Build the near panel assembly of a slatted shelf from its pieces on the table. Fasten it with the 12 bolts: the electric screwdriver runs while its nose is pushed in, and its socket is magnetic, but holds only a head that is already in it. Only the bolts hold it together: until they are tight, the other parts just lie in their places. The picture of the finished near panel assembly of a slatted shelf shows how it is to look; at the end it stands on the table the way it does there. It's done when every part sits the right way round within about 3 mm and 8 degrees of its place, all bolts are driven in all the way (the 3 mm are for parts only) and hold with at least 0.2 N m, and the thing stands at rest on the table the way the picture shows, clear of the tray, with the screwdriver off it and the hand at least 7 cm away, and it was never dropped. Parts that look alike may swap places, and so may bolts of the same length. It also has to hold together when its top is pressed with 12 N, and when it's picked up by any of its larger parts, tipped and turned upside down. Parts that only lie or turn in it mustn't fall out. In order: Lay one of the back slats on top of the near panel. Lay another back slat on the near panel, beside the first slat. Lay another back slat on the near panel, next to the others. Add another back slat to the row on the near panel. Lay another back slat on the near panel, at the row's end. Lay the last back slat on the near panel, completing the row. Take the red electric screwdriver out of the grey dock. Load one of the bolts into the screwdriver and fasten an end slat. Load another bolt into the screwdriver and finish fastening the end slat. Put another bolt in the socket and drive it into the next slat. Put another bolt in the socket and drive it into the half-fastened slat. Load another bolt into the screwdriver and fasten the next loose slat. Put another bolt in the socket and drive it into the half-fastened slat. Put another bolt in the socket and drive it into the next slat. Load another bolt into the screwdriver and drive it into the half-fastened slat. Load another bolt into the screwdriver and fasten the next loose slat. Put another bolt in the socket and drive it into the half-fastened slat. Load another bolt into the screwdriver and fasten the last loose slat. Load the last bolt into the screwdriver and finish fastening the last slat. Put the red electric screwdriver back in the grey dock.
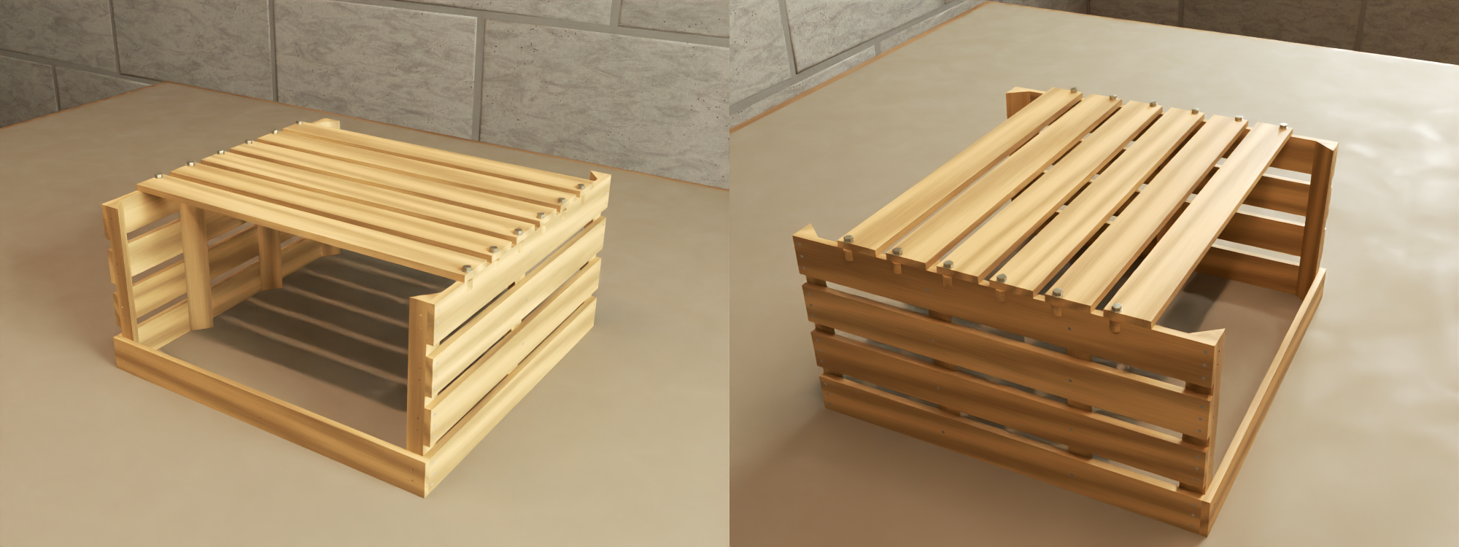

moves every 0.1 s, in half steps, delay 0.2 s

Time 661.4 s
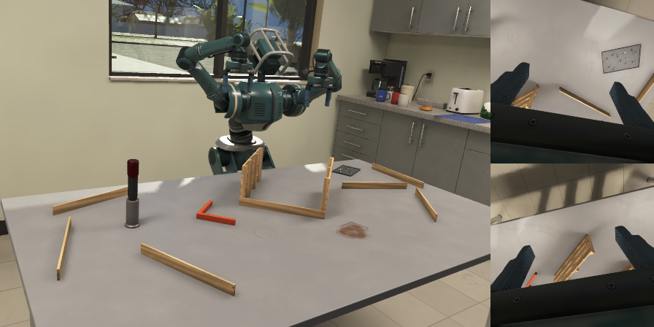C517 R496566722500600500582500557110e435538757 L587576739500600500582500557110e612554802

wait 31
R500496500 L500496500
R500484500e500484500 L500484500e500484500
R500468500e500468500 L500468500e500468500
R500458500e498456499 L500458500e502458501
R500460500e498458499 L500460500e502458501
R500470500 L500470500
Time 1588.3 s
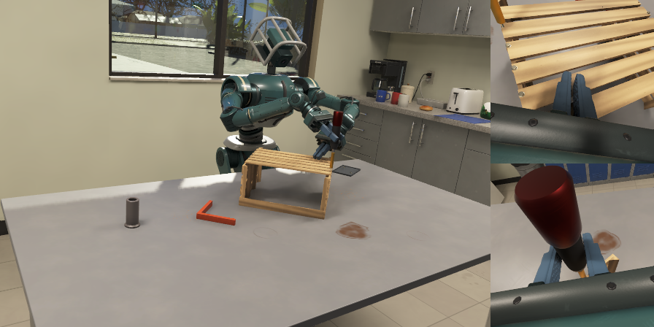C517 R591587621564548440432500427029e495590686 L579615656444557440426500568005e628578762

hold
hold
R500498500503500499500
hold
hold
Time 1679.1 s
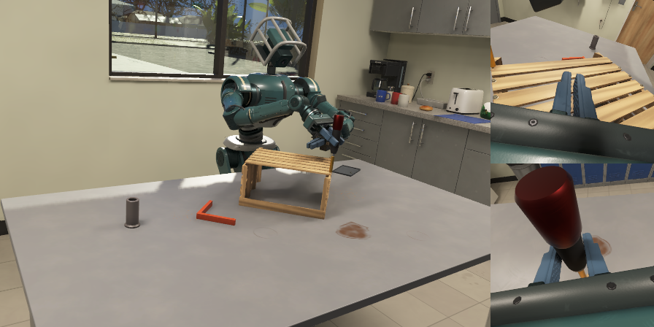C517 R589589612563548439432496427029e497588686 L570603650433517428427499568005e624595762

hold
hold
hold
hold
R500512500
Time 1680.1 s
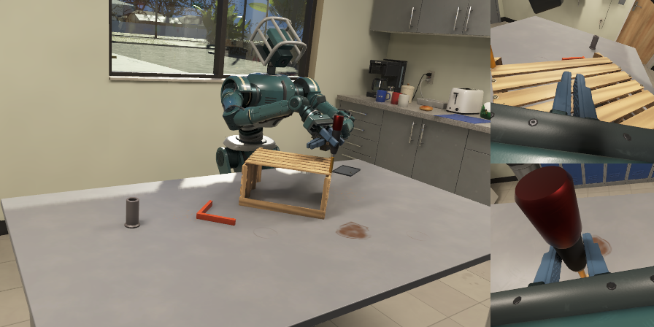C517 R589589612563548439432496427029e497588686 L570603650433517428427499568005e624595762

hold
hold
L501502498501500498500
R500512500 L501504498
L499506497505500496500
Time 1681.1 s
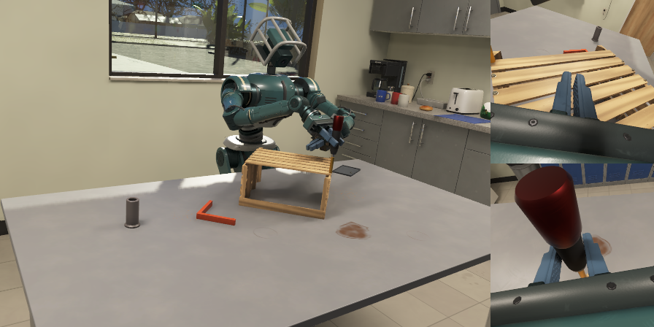C517 R589589612563548439432496427029e497588686 L570605649434526430427499568005e624591761

L498514499510500489500
L499514497512500490500
L501514498512500490500
L500514500512500490500
R500512500 L498514499510500489500
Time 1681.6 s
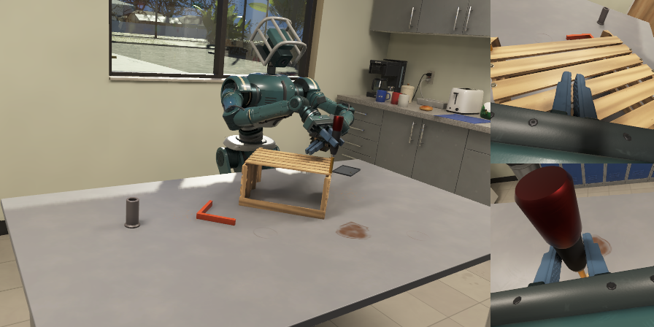C517 R589589612563548439432496427029e497588686 L570609649437539433427499568005e622585758

L499514497510500489500
L501514498512500490500
R502512501 L501512498512500490500
L501512498510500489500
R500512500 L500512500509500491500
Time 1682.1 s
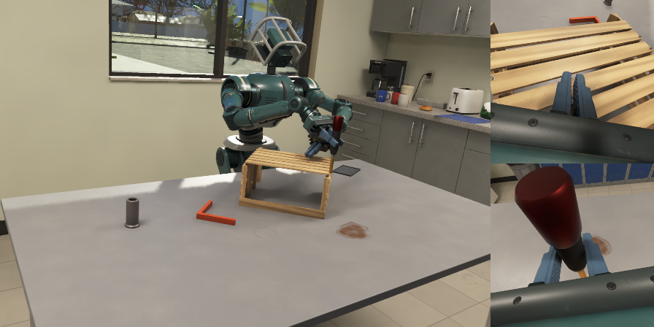C517 R589590612563548439432496427029e497588686 L570612649441551437427499568005e618580756

L500510500507500495500
R500512500 L500508500505500496500
L499506497
R501512498 L498506499
L500506500
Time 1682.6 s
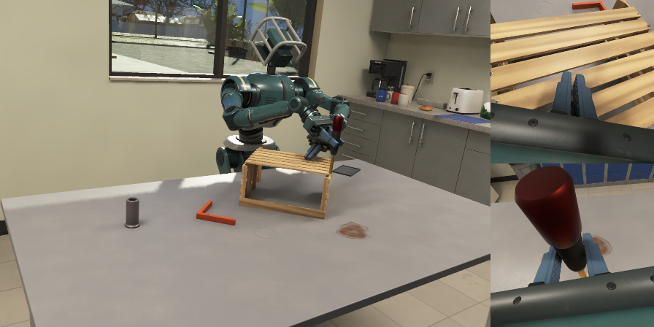C517 R589590612563548439432496427029e497588686 L570615649444558440427500568005e615578755

L501506498
L499508497
hold
R501512498
hold
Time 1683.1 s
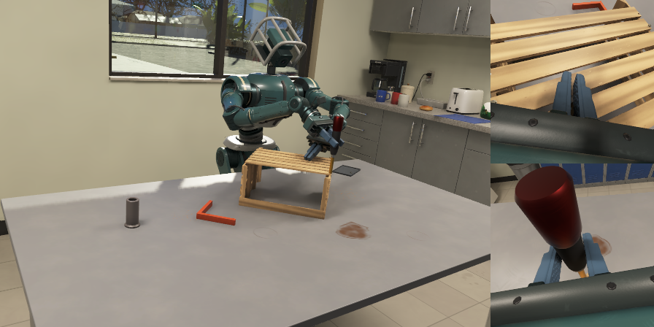C517 R589590612563548439432496427029e497588686 L569615649444557440427500568005e615579754

hold
R501514498
hold
hold
hold
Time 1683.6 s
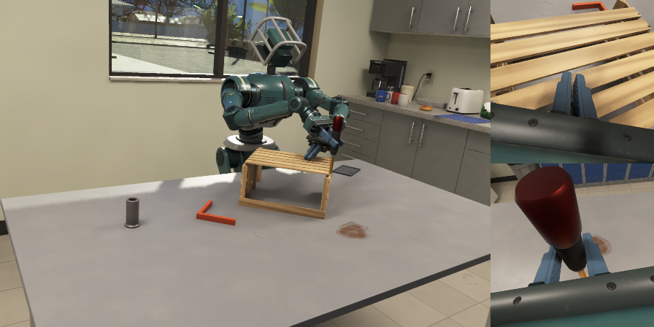C517 R589590612563548439432496427029e497588686 L569615649444557440427500568005e615579754

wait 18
R501510498
R500508500
R503506499
R503504499504498502500
R503500499502496501500
R502498501502494501500
R502494501503490499500
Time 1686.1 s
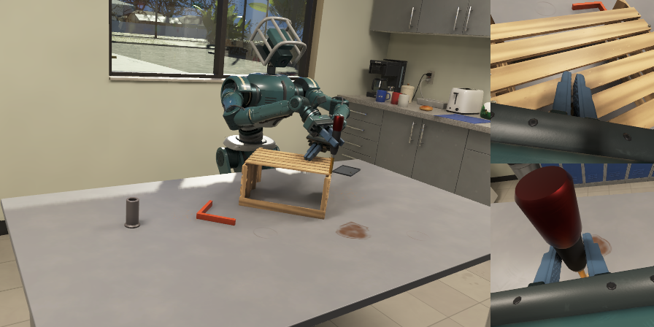C517 R589589612563549440433496426029e498588686 L569615649444557440427500568005e615579754

R502488501501490498500
R501480503500494500500 L500508500
R501472503
R499478502
R498488499
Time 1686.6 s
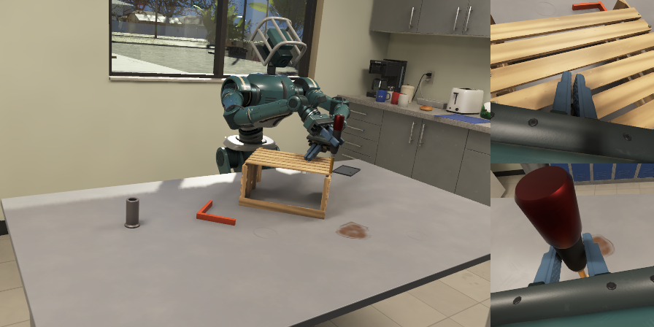C517 R590586612567549444438497422029e498586686 L570615648444557440427500568005e615579754

R501492498
hold
R500500500
hold
hold
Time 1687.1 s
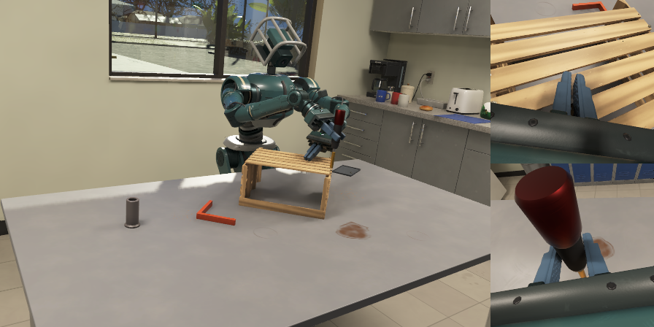C517 R590584612567549444437497422029e499585686 L569615648444557440427500568005e615579754

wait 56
R500498500
R500494500 L502506501
R501490503 L502500501
R502478514500496500500 L503486504500500500500
R502468528500490500500 L504470509499500502506
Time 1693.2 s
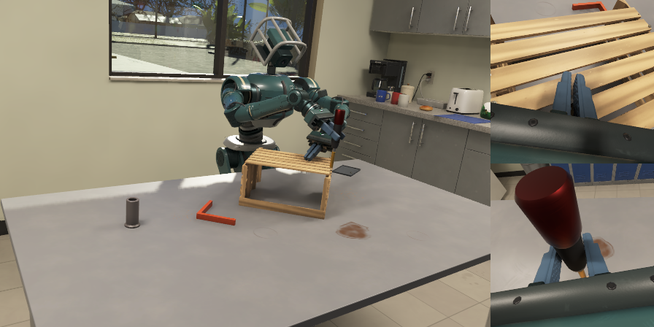C517 R590583612567549444437497422029e499584686 L570615649444557440427499568005e615579754

R501458550501484498500 L511452523500502504500
R504458567501478498500 L517444538499506506500e552468526
R507466580500476500500 L528446550498506508500
R511474589500476500500 L541458561498506508500
R516478600501476498500 L550470575499510506500
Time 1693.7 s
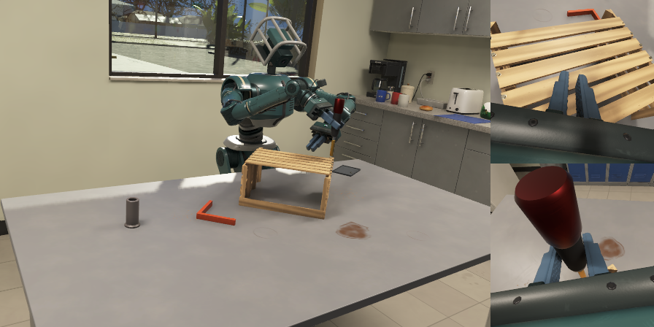C517 R591574626575549455450497413029e494583685 L573603656440555441428497570011e626572760

R519478608503474499500 L553482585502514501500
R518484610503474499500 L553494590505524494500
R515490607501476498500 L552506592508536488500
R514496604500476500500 L555520591509546482500
R514496601502478501500 L557526590509552478500
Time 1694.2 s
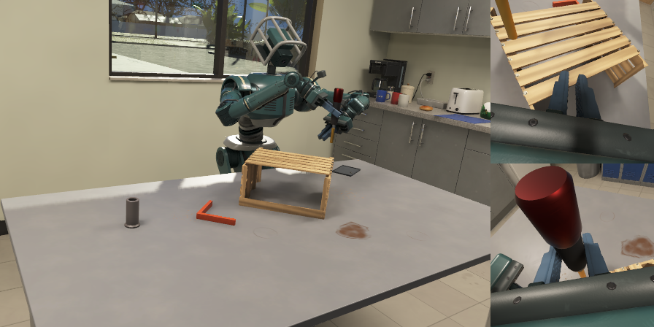C517 R595569654583548473470498404029e489585685 L587599678432557454442496581011e644571775

R513500603503478499500 L557532587506554474500e511492514
R510504604503478499500e497506501 L554536584505554473500
R511508602500482500500 L555538582503552472500
R512508600500488500500 L557538583501552471500
R515522595500492500500 L556544584499552470500
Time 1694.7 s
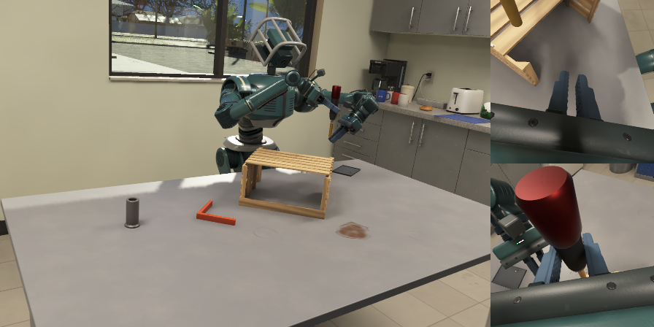C517 R598570681587548490489498401029e489586685 L602607700434575489484501599011e648569781

R513528585 L556544584498552470500
R508532576 L556548584496550469500
R505532565 L558550581493550470500
R502528544 L559552577490554470500
R502520528 L559556573488556471500
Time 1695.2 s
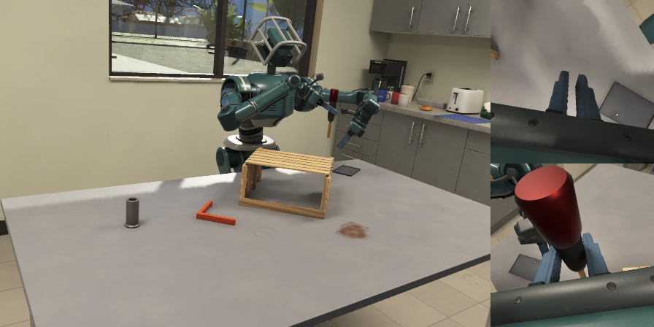C517 R601577703587548492492498400029e492590686 L617619722458590511531502595011e654569790

R500512513 L559556570487554473500
L557556565483554476500
L551558558480556478500e521508565
L549558554479556480500
R499500502 L543552544481550484500
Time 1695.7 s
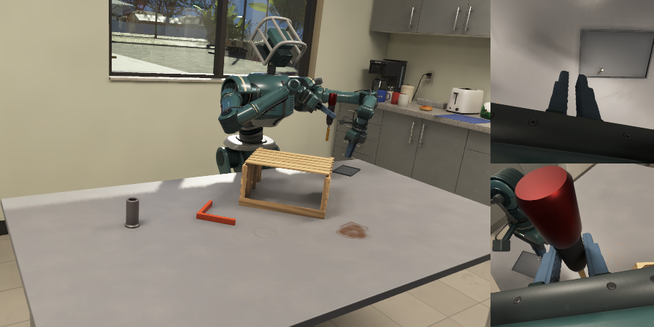C517 R601581706587548493493498400029e493592687 L632634740488599511574502567011e660572806

R499500502 L536544536484542487500
L522528523488528492500
L510514512494514495500
L504504505499506497500
hold
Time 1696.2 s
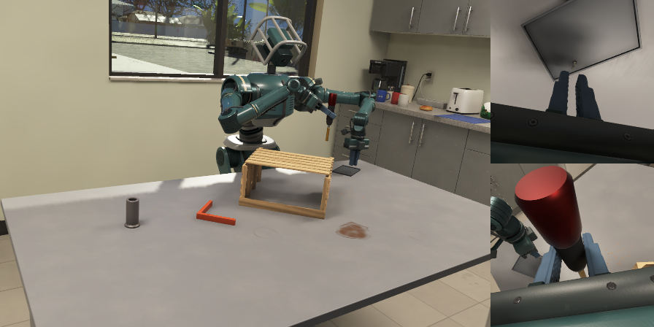C517 R601581707587548493493498400029e493592687 L640644749500600500592500539011e662574819

hold
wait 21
L499502502
L495508504
L495516509
L495524515
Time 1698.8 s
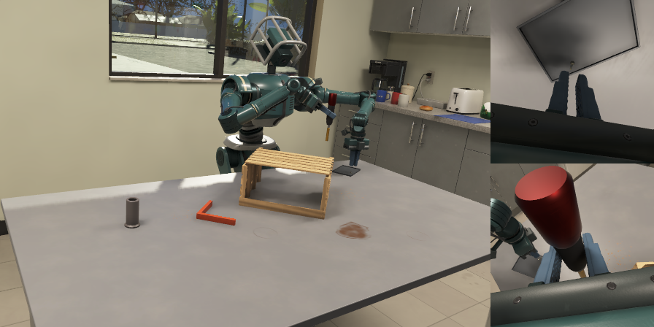C517 R601581707587548493493498400029e493592687 L639645749500600500592500538011e662575819

L495528515
L495526511
L497522505
L499516502
L500508500
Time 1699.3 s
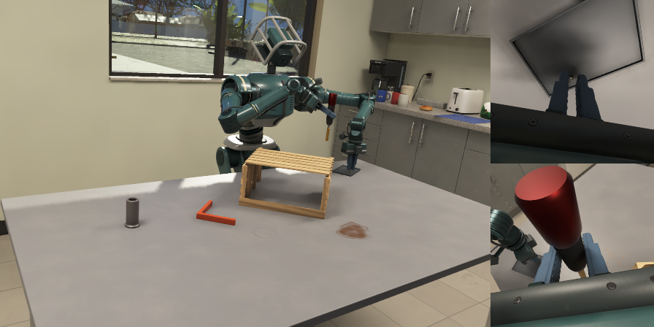C517 R601581707587548493493498400029e493592687 L638651752500600500592500538011e662577821

L498504499
L498504499
L500504500
hold
hold
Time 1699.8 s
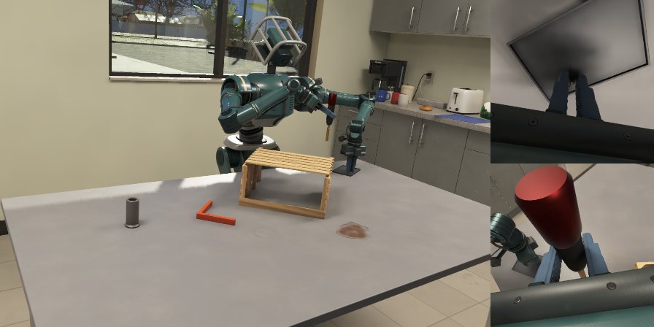C517 R601581707587548493493498400029e493592687 L638653752500600500592500538011e662578820

L500500500500500500495
hold
hold
hold
L499504502
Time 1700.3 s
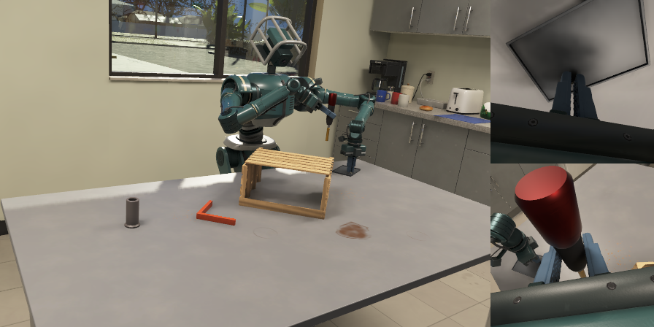C517 R601581707587548493493498400029e493592687 L638653752500600500592500538004e662578820

hold
hold
hold
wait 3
L499502502
L500498500
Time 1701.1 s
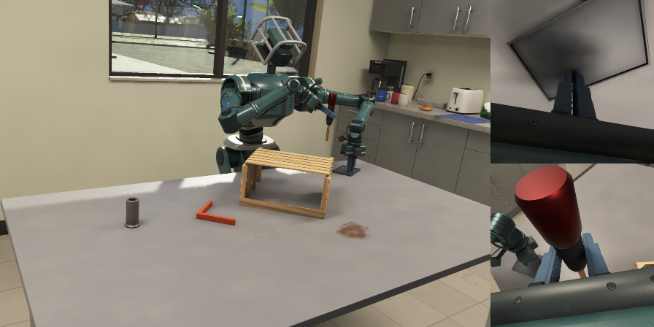C517 R601581707587548493493498400029e493592687 L638653752500600500592500538004e662578820

L497492501
L492488503
L500500500
hold
hold
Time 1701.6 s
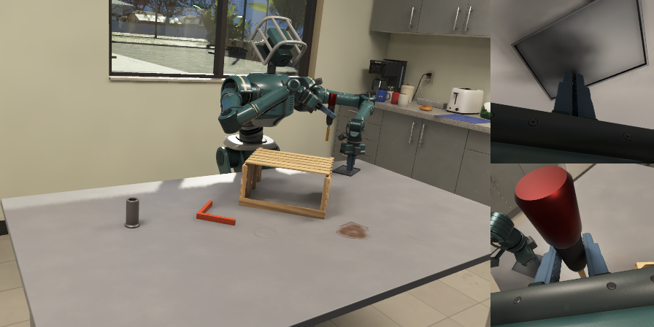C517 R601581707587548493493498400029e493592687 L637651752500600500592500538003e662578820

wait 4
L492496503
L482494509498500499500
L484498510
L490506506
L494510504
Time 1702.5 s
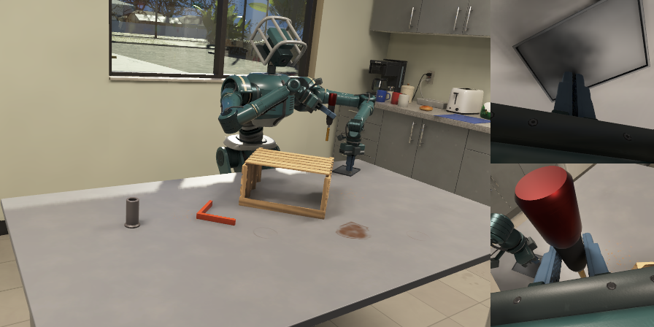C517 R601581707587548493493498400029e493592687 L636651753501600499593500538003e662578821

L497508501
L500506500
hold
L500502500
hold
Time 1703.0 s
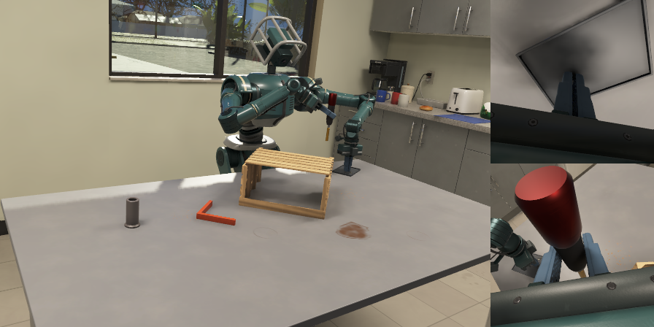C517 R601581707587548493493498400029e493592687 L635653753501600500592500538003e662578821

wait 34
L500500500500500500508
hold
hold
hold
hold
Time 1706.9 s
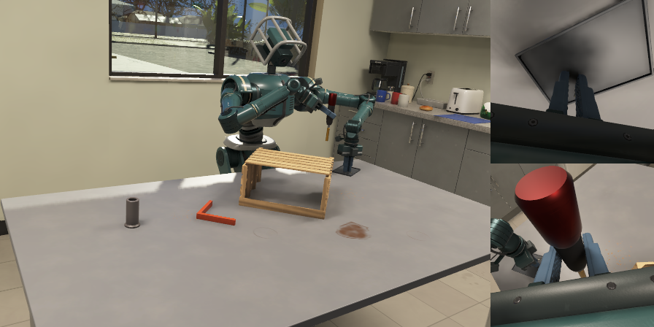C517 R601581707587548493493498400029e493592687 L635653753501600499592500538011e662579821

L500498500
L500494500
L500488500
L501482498500500500503
L500478496
L501476494
L503478490500500500495
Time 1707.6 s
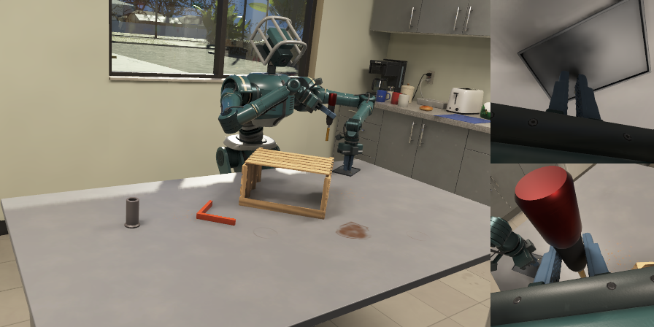C517 R601581707587548493493498400029e493592687 L635650753501600499592500538014e662577821

L505480485
L505484485
L506488488
L504494493
L503496495
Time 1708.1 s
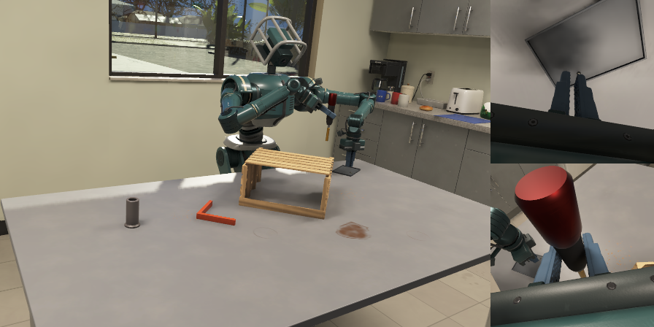C517 R601581706587548493493498400029e493592687 L636645750501600500592500538008e662576819

hold
hold
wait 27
L498496499500498500500
L498490499500496500500
L496476500500492500500
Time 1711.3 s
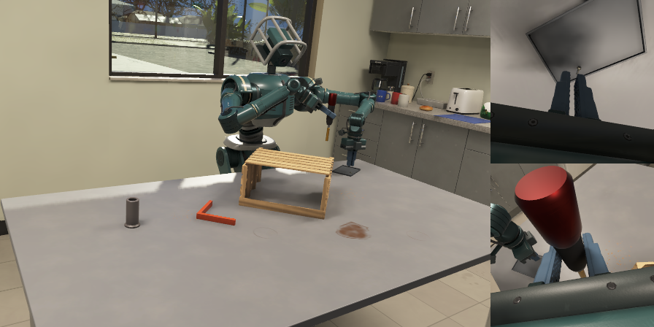C517 R601581707587548493493498400029e493592687 L636645749501600500592500538008e662575818

L491462500500488500500
L487448498500478500500
L487436500500470500500
L480432499500462500500e498468495
L476434499500456500500
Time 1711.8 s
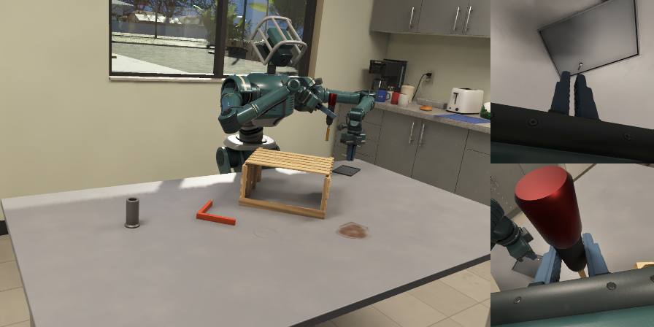C517 R601581707587548493493498400029e493592687 L634635749501600499586500550008e662571818

L475444496500460500500
L479460498502466501500
L486474497502476501500
L493486496500486500500
L498494499500492500500
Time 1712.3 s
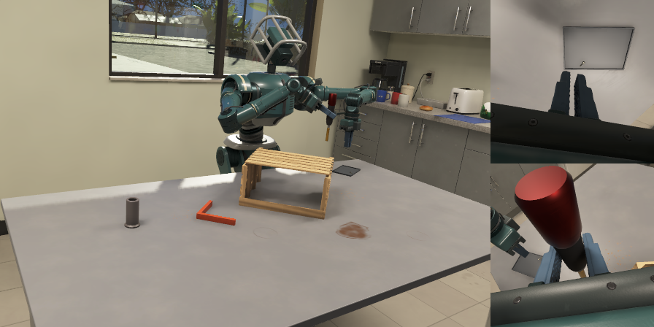C517 R601581707587549493493498400029e493592687 L629620748501600500564500577008e662565815

L500498500
hold
hold
hold
hold
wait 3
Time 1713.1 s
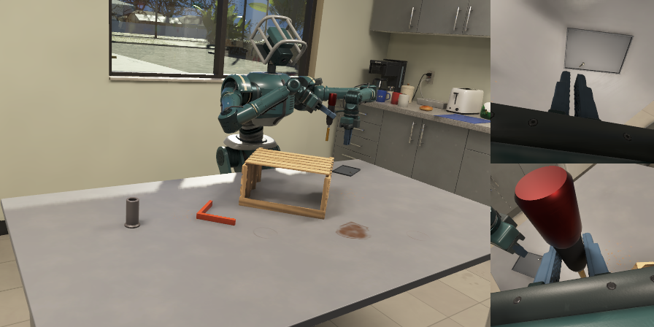C517 R601581707587548493493498400029e493592687 L628619748501600500560500580008e662565815

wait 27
L500504500500504500500
L503508499500506500503
L509520500500514500500
L516534499500524500500
L522546500500530500500
L524554501500534500500
L526558502500536500500
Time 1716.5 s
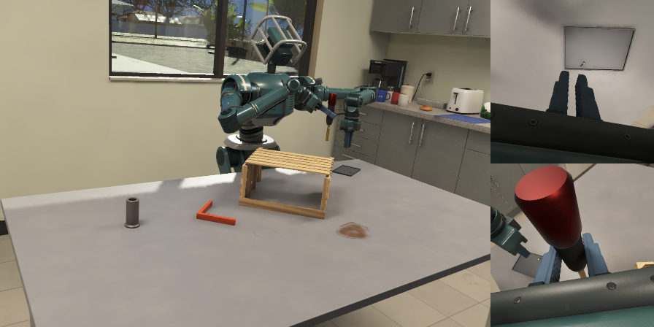C517 R601581707587548493493498400029e493592687 L631625748501600500571499571011e662568816

L525562504500538500500
L523556503499536502500
L522546500497532501500e502510505
L516530499498524499500
L510516498500516500500
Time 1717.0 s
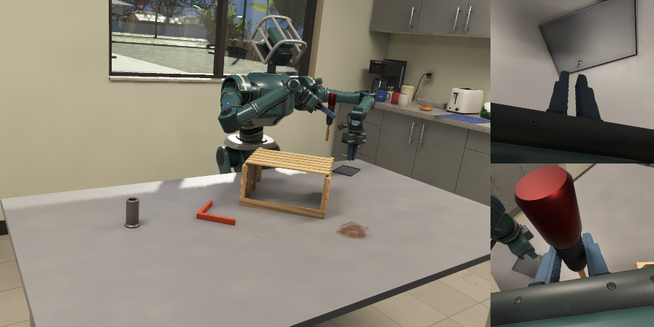C517 R601581707587548493493498400029e493592687 L637640748500600500590500544011e662574818

L504508500
hold
hold
hold
hold
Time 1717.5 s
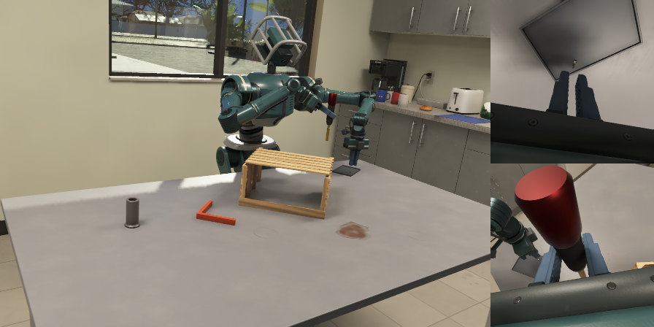C517 R601581707587548493493498400029e493592687 L639644748500600500594500535011e662575818

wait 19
L498504504
L496510507500498500500
L495520515501494498500
L492528521499492497500
L494532517498492499500
L499530511
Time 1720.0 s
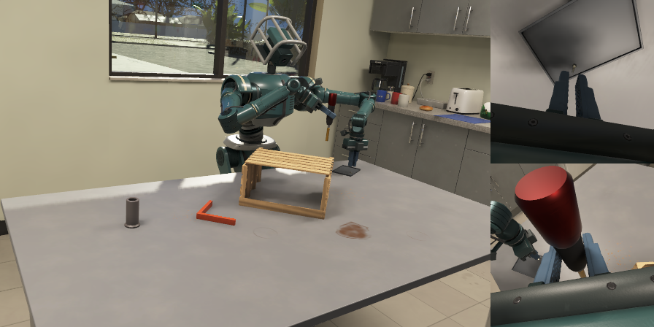C517 R601581707587548493493498400029e493592687 L638647750501600500593499537011e662576820

L500522504
L502514501
L500508500
L500504500
L500502500
